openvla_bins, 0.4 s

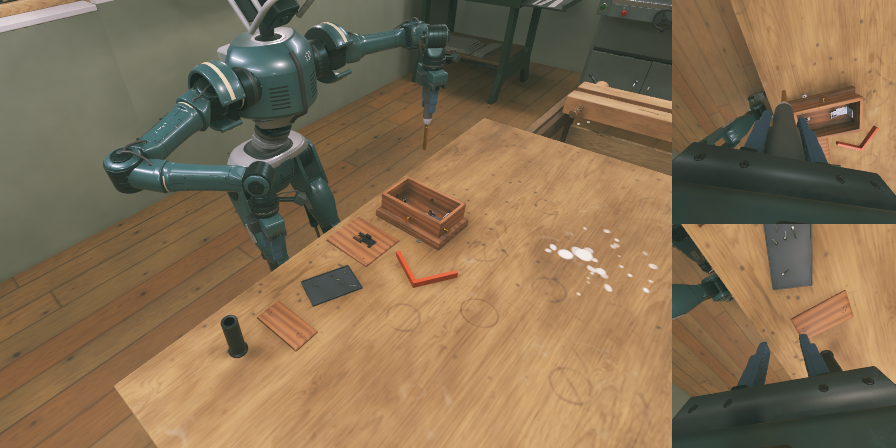R -157 61 1066, 5 76 65, 51 54 -67, 42. L 291 -372 1349, 4 76 65, 28 61 -74, 35. Base. Camera 905, -5 -76 -65

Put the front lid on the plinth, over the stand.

133 156 127 132 174 168 155 128 128 128 128 128 128 1 128 128 128
